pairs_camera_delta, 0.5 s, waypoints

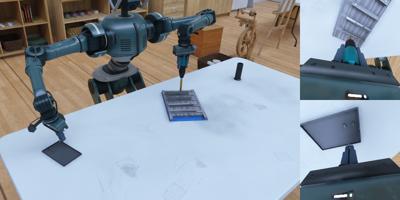R -387 166 1225, 14 73 66, -80 -31 51, 2. L 183 -190 1571, -2 87 50, -95 14 -28, 33. Base. Camera 1575, 3 -86 -50

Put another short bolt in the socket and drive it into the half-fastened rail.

R: position x=+45 y=-37 z=+15 rotation rx=-1.0 ry=-9.6 rz=-15.7 grip=-2 | L: position x=-1 y=+3 z=+2 rotation rx=+0.2 ry=-0.1 rz=+0.2 grip=-33 | base forward=+0 left=+0 turn_left=+0.0
